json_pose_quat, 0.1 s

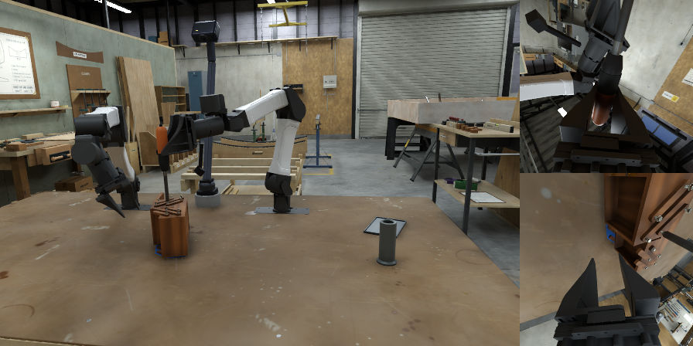R 446 -76 119, 2 47 -88, -47 78 41, 40. L 390 10 270, 75 -66 -9, 66 75 -1, 29. Camera 1331 450 419, -96 -17 -21, -17 99 -3
{"right": {"position": [0.446, -0.076, 0.119], "rotation": [0.070, -0.232, 0.942, 0.234], "gripper": 0.040}, "left": {"position": [0.390, 0.010, 0.270], "rotation": [0.631, 0.258, 0.690, -0.243], "gripper": 0.029}}

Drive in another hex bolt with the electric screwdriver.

{"left": {"position": [0.390, 0.010, 0.269], "rotation": [0.630, 0.259, 0.692, -0.241], "gripper": 0.019}}
